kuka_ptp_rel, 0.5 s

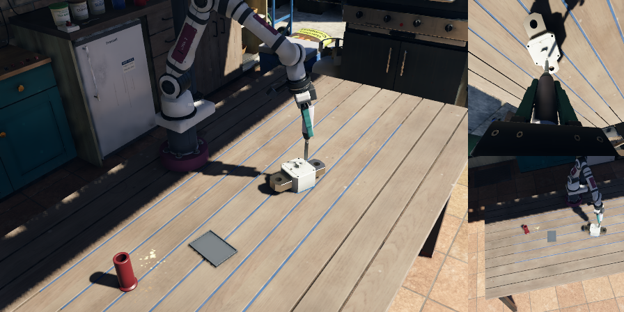R joints -13 21 104 -5 51 -46, 415 124 188, 18 15 -97, -65 76 0, 32. Camera 943 -900 860, -52 65 -56, 80 60 -4

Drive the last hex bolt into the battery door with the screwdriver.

PTP_REL {A1 0.37, A2 0.15, A3 0.53, A4 0.43, A5 -0.74, A6 -0.38}
GRIP(0.0)
